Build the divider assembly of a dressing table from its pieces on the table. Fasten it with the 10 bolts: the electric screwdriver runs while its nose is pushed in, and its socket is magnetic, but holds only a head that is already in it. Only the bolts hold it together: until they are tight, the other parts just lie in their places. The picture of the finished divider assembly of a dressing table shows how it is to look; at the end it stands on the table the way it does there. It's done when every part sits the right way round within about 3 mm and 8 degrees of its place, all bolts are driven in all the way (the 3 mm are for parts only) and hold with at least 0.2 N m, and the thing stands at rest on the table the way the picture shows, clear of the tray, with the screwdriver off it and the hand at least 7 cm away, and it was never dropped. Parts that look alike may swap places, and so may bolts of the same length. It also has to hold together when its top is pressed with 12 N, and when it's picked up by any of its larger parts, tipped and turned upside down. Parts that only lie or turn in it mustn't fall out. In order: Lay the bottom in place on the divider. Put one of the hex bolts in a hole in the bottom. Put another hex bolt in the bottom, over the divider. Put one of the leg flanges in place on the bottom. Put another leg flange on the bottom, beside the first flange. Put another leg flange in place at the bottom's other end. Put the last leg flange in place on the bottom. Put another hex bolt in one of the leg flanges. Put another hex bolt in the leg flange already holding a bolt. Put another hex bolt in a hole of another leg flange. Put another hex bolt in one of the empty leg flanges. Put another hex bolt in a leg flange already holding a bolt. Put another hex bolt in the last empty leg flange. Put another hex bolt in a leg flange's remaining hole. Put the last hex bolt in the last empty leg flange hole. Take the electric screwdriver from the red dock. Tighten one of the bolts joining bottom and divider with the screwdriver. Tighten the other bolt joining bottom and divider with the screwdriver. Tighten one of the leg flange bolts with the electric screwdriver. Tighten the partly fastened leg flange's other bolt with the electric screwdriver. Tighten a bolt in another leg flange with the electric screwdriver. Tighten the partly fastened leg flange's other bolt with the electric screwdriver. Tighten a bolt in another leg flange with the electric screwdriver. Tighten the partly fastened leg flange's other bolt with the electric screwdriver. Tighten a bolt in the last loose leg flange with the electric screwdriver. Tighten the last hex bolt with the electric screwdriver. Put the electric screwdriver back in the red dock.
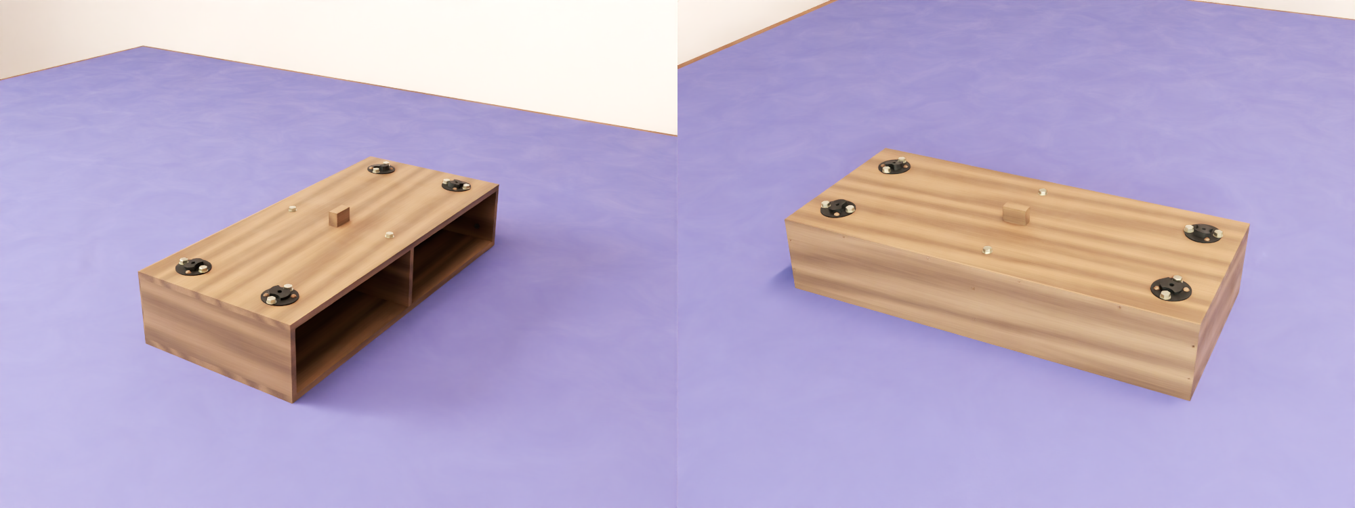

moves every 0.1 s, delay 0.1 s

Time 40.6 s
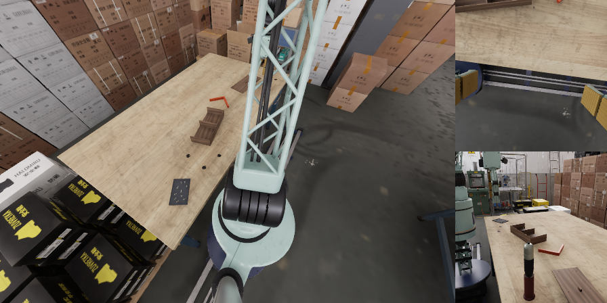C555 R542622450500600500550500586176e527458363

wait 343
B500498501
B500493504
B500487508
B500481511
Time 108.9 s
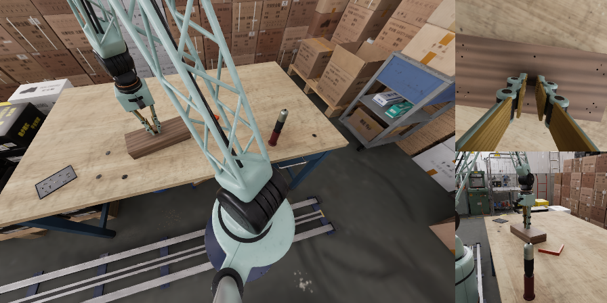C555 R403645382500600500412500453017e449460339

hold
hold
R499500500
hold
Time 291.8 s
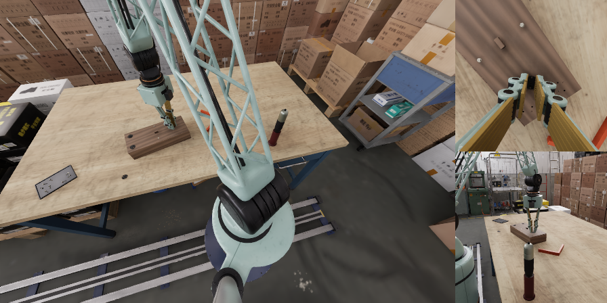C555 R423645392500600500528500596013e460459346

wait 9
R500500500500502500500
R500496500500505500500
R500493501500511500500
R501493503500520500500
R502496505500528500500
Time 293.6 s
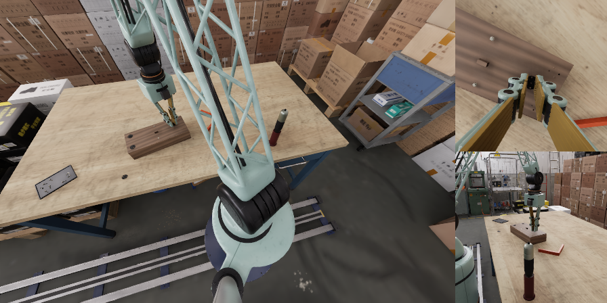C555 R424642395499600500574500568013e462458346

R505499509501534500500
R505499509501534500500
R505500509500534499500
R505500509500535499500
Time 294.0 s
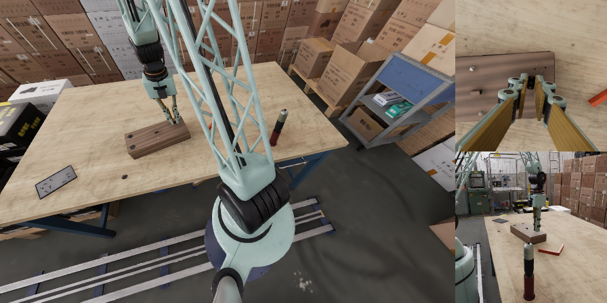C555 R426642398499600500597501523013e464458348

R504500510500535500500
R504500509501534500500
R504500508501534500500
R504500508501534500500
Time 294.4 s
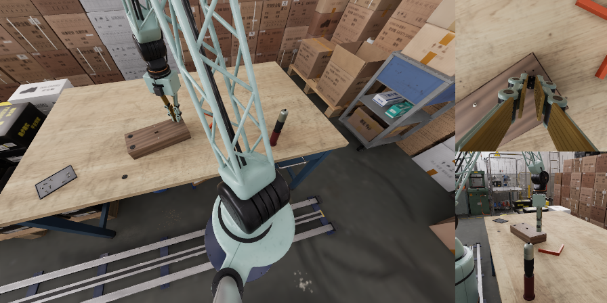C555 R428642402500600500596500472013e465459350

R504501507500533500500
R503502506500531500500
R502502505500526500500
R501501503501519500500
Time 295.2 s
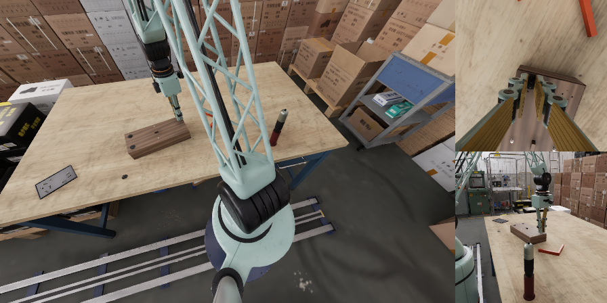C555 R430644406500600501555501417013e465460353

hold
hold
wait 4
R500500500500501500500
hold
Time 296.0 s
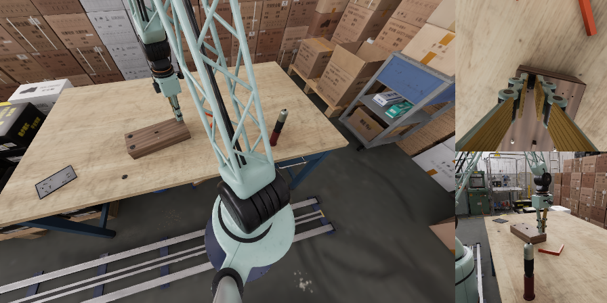C555 R430644406500600501555501416013e465460353

R500500500500500500500
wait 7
R498501500
R496501499
R495501498
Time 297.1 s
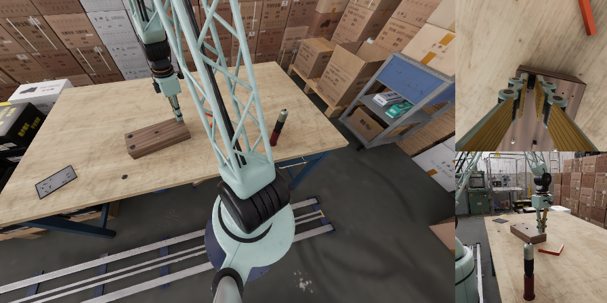C555 R429644406500600501554501416013e465460353

R495501497
R495502498
R497503499
hold
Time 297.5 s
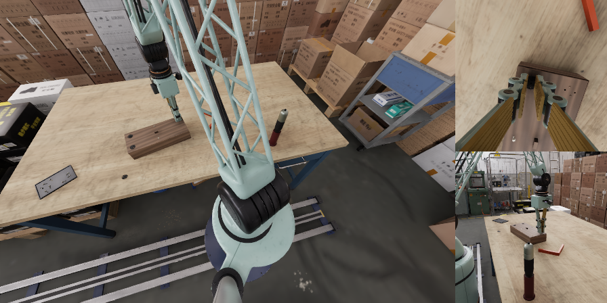C555 R427645405500600501554501416013e464461353

hold
R500501500
hold
hold
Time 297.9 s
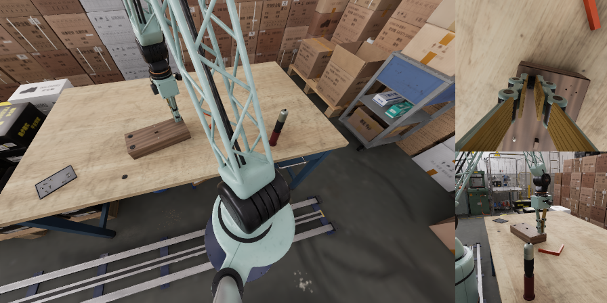C555 R427645405500600501554501416013e463461353

hold
hold
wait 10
R500501500500500500514
R500501500500500500508
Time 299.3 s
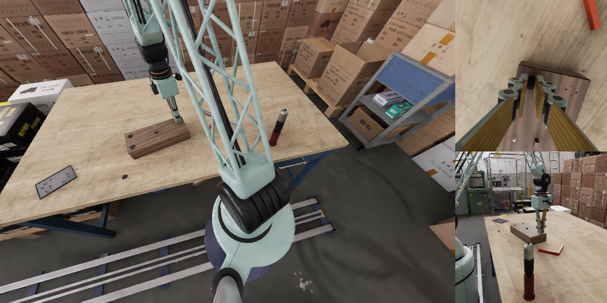C555 R427645405500600501554501416013e463461353

hold
hold
R500500500
R500498500
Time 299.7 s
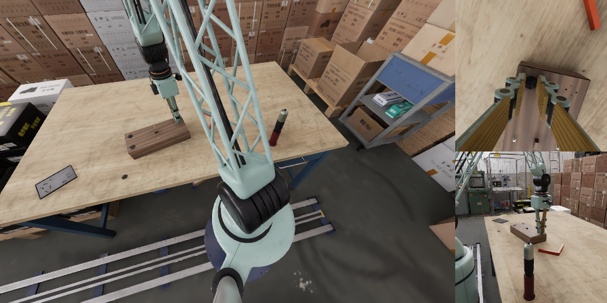C555 R427645405500600501554501416021e463461353

R500497500
hold
hold
hold
hold
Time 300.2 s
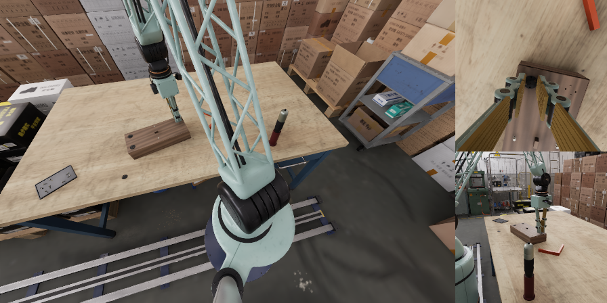C555 R427644405500600501554501416021e464461353

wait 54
R500498500500500500530
R498492499500498500500
R493486495500496500500
R481486484500492500500
R470491472500489499500
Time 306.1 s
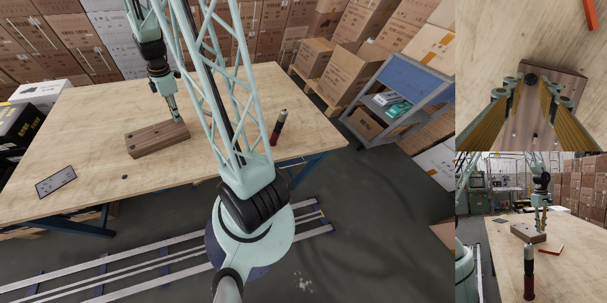C555 R426641404500600501557501418037e464459350

R464497463500488499500
R463499460500489500500
R464499459500489500500
R465499459499490500500
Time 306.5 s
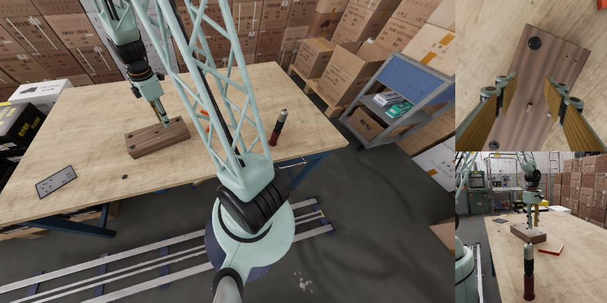C555 R414639392501600502568501427051e457457341

R466500457499490501500
R468502455499491501500
R469503452499491501500
R470504452498490501500
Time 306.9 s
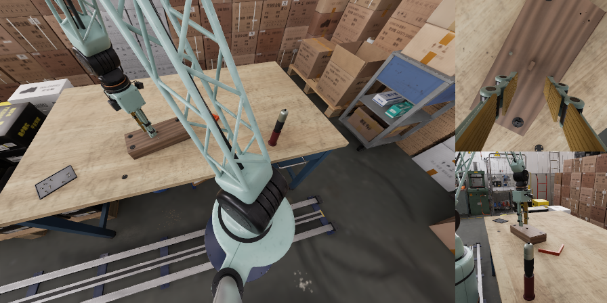C555 R397639372502600504579501439051e448457330

R472503452498490501500
R474503452498491501500
R477505450498491501500
R480507449498490501500
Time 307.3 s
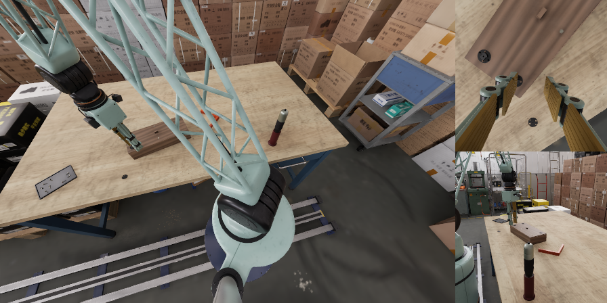C555 R387640355502600505586500449051e441457319

R482510449498489501500
R485513453498490501500
R488516461498490501500
R492516470498491501500
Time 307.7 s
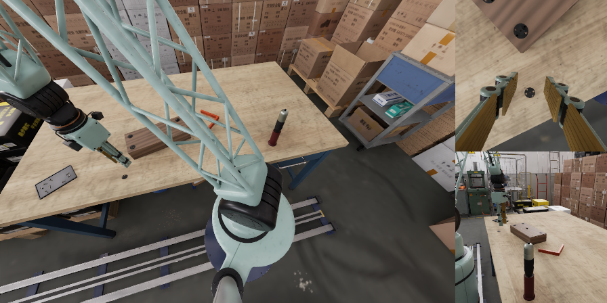C555 R378643334502600505593500462051e433459308

R496515481498494501500
R498512490498496501500
R500507497
hold
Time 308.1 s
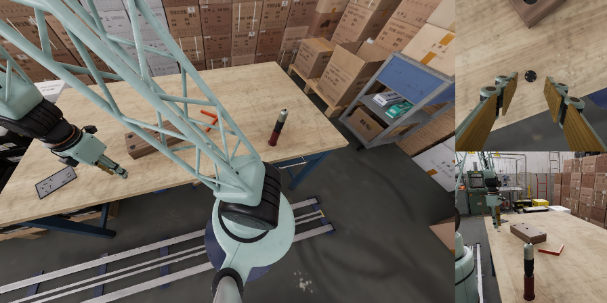C555 R375650322501600505596500474051e427461304

R500500500
hold
hold
hold
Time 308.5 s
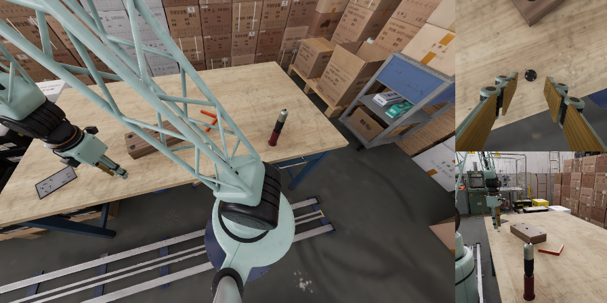C555 R375651322500600504597501474051e427462304

hold
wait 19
R500504499500500500482
R499510498
R498515497
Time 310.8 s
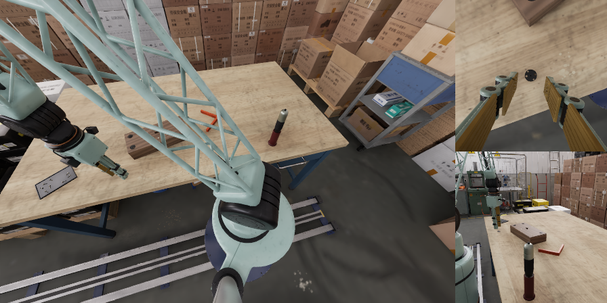C555 R375651322500600504597501474049e426462305

R498517496
R498516497
R499512498
R500507499
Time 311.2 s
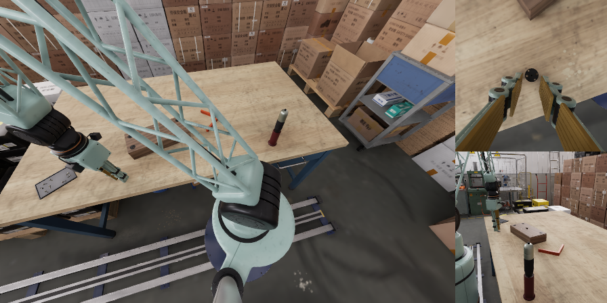C555 R374658320501600504597500474033e421466305

R500504499
R500503500
hold
hold
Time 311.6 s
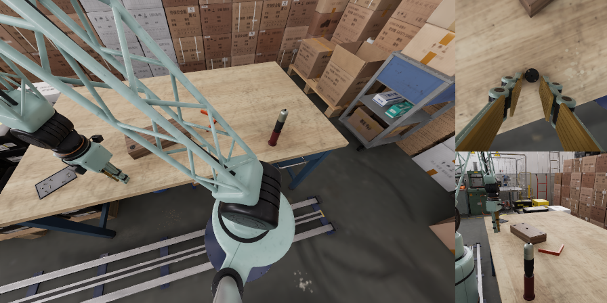C555 R374660320501600504597500474033e419468305

hold
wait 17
R500502500500500500482
hold
hold
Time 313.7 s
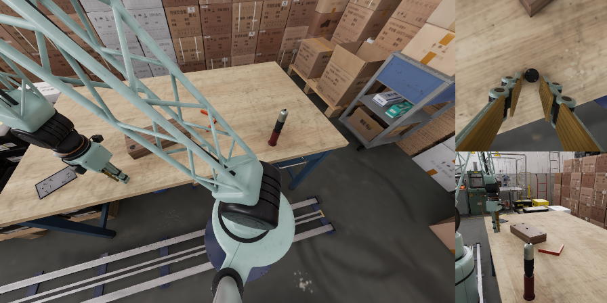C555 R374660320501600504597500474033e419468306

hold
hold
R500501500
hold
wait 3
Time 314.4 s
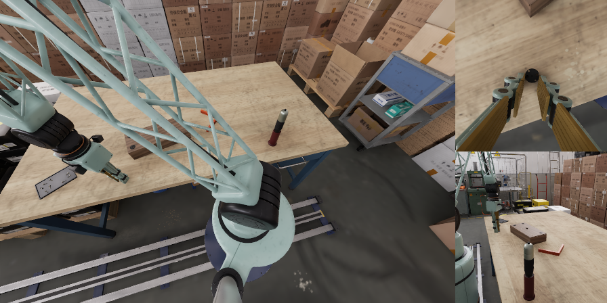C555 R374660320501600504597500474025e419468306

hold
hold
hold
hold
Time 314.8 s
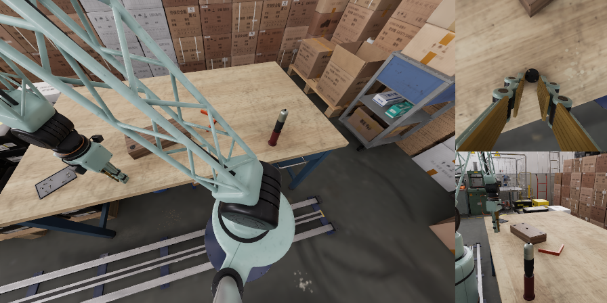C555 R374660320501600504597500474025e419468306

hold
hold
hold
hold
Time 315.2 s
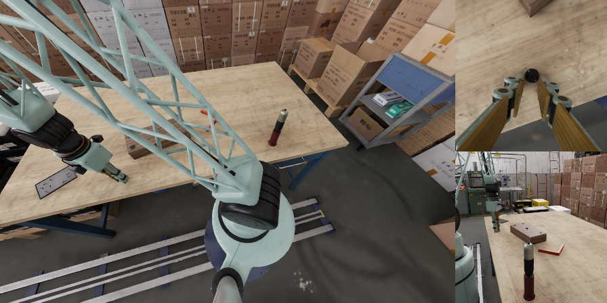C555 R374660320501600504597500474025e419468306

hold
hold
hold
hold
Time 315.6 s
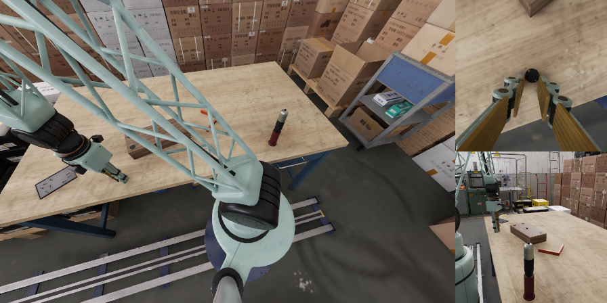C555 R374660320501600504597500474025e419468306

hold
hold
R500496501
R500488501
